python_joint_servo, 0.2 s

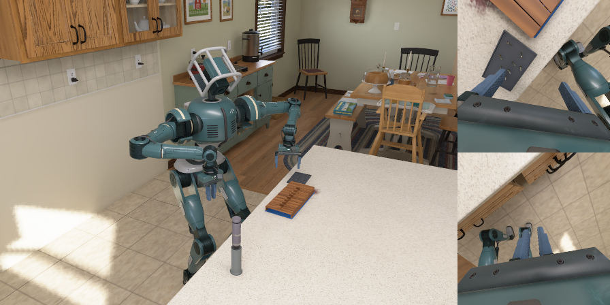R joints 93 60 -97 117 -91 86 50, 400 -250 132, 0 0 -100, 12 -99 0, 17. L joints 41 87 -56 137 -102 82 10, 284 322 87, 0 -1 -100, -65 -76 0, 110. Torso joints 342. Base. Camera 1692 -1049 985, -76 53 -39, 57 82 0
right.servo_j([1.624, 1.054, -1.692, 2.050, -1.585, 1.494, 0.875])
right.gripper.move(0.017)
left.servo_j([0.723, 1.526, -0.972, 2.393, -1.776, 1.425, 0.168])
left.gripper.move(0.110)
torso.move(0.342)
base.move(0.000, 0.000, 0.000)

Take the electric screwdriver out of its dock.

right.servo_j([1.624, 1.056, -1.692, 2.052, -1.586, 1.493, 0.875])
left.servo_j([0.724, 1.525, -0.972, 2.394, -1.777, 1.427, 0.170])
base.move(0.020, -0.032, 0.071)
